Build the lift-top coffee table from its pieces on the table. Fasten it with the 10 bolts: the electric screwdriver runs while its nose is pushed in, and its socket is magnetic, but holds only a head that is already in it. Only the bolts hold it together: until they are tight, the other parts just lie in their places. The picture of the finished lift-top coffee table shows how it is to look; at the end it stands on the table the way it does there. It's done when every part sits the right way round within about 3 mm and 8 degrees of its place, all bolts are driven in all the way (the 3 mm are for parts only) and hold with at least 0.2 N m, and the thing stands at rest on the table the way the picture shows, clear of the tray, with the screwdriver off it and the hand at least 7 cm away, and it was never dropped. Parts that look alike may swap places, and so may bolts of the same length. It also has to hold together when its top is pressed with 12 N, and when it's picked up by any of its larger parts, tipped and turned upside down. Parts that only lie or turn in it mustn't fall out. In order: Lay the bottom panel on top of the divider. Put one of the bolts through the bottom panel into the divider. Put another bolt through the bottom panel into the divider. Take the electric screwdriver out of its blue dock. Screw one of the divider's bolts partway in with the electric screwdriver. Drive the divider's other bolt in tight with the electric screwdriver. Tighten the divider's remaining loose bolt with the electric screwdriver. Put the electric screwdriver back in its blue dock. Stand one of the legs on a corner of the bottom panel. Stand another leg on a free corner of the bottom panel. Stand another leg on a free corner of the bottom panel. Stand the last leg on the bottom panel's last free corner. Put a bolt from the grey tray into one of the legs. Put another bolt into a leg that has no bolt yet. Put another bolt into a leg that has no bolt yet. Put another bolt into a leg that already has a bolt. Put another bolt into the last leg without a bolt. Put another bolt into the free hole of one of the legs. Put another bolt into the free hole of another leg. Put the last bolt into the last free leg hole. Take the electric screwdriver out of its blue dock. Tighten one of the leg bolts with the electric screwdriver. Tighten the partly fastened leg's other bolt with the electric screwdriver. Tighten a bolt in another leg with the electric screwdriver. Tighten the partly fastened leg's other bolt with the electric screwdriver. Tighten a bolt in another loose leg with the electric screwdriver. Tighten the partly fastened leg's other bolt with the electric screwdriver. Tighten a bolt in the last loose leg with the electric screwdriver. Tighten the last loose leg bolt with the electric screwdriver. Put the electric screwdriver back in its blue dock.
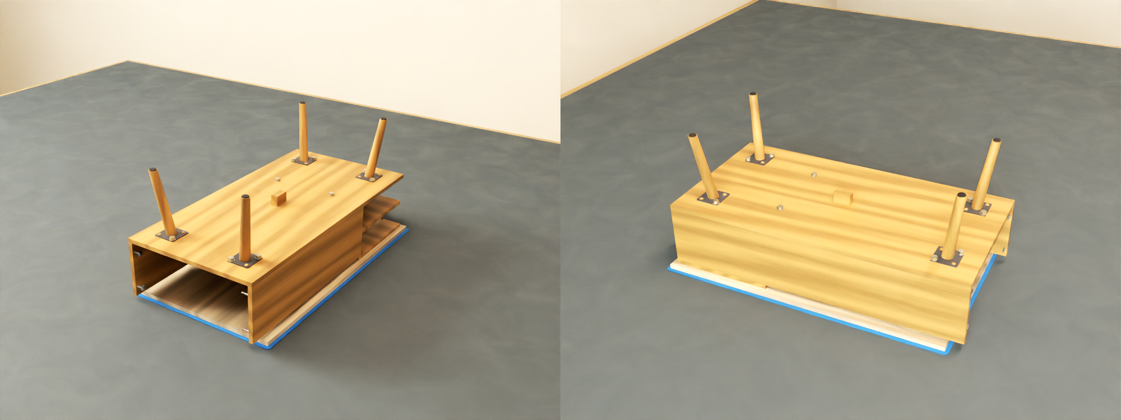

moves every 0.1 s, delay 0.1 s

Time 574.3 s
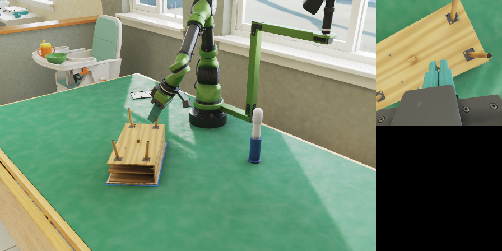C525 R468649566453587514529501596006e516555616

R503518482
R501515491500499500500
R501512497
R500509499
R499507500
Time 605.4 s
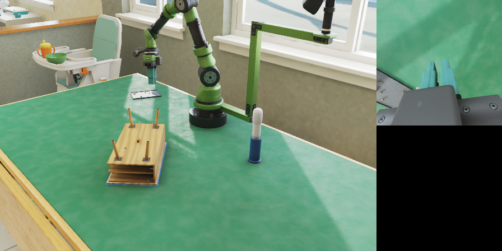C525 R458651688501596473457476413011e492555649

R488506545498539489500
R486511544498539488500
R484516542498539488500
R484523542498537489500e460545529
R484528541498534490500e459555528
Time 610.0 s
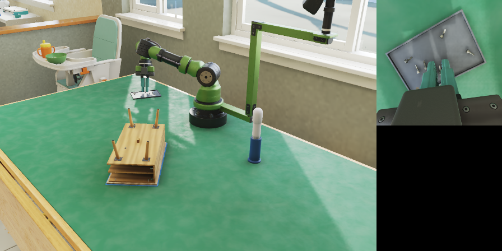C525 R444678730499594466400499502011e454607674

R500501500
R500502500
R500502500
hold
R500501500500500500489
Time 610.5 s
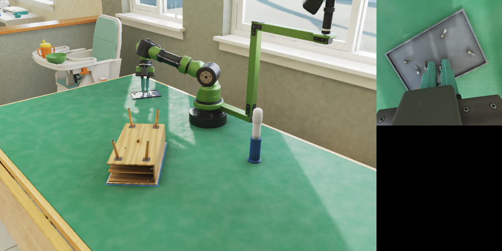C525 R444679730499594466400499502011e454607674

hold
hold
hold
R500500500
hold
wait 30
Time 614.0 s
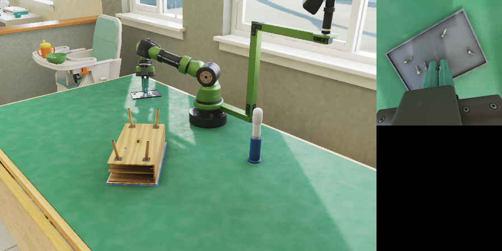C525 R444679730499594466400499502006e454607674

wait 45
R500497500
R500493500
R500486498
R500480495500499500500
R500471487500496502500
R500463479501492503500
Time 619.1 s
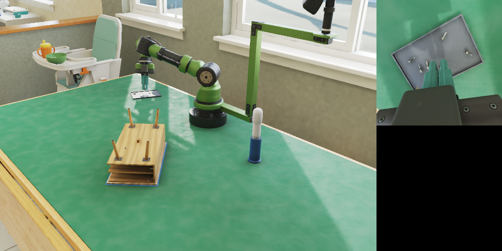C525 R444672728499594466400499501006e455600671

R501458474501486506500
R501457472502479508500
R501459469503472511500
R499462466503467513500
R497468463504464514500
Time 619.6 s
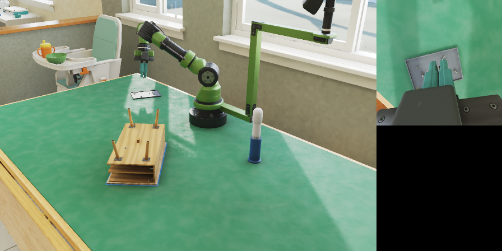C525 R444650714495595469408484465006e463578654

R495474460505462514500
R491482457505461513500
R488490454506462513500
R487496452506462513500
R487500452506462513500
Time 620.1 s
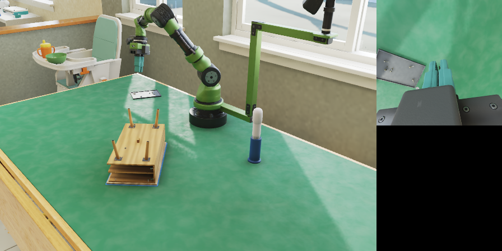C525 R440639691491596475458473413006e481561637

R489501452507462512500
R492501452508462512500
R493501453508462511500
R493501453508462510500
R494501452508462510500
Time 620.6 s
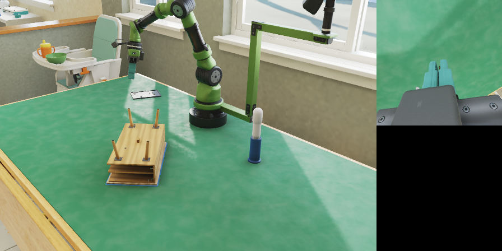C525 R435640665486597481531486406006e501553632

R495500451509462510500
R497498451509462510500
R498496451510462509500
R499497450510462508500
R500499449511462508500
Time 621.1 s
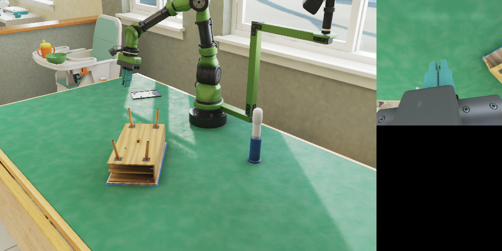C525 R433639638480597486586510450006e514549640

R505500450511462508500
R510499450511462507500
R515499450512463506500
R519499451513463506500
R523498453513463506500
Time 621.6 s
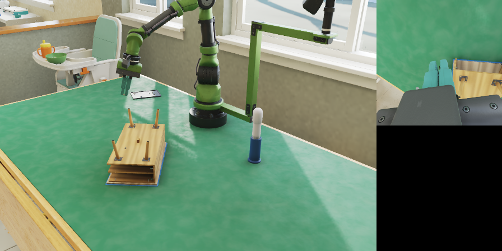C525 R438639611475597492594526522006e517549643

R526497455513463505500
R527499457513464504500
R528502457513464504500
R528505456513465503500
R527508456514467503500
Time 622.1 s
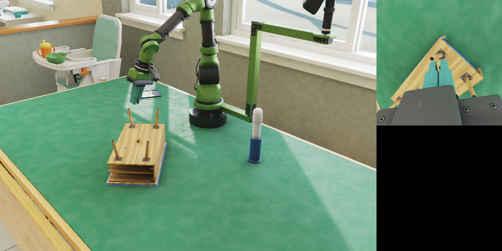C525 R452639587470595497555520581006e518549637

R526513458513470502500
R525518459510474502500e503507467
R522523463507481501500
R519526468505487501500
R516524473503492500500
